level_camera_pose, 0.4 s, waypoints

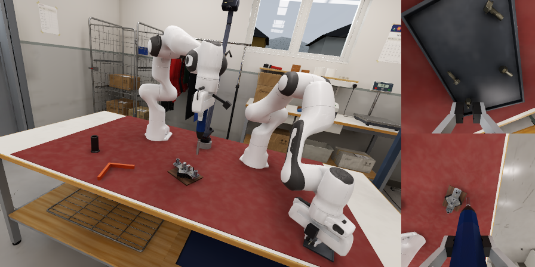R 37 213 781, 0 100 0, -31 0 -95, 34. L 482 554 530, 0 100 1, 56 1 -83, 12. Camera 576, 5 35 94, 99 -13 0
R509553445500600500469500405034 L621638382500600501556501417012

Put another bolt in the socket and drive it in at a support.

R509553445500600500469500405024 L621639382500600501556501417012
